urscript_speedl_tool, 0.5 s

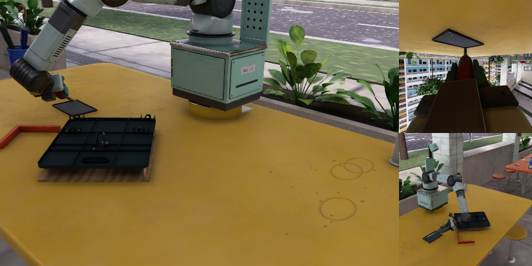R -451 394 1243, 2 49 87, -98 18 -8, 35. Camera 479, 1 39 92, 100 -2 0

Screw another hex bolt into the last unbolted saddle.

speedl(in_tool([-0.007, -0.002, 0.029, 0.00, 0.00, 0.00]), a=5)
rq_move(186)
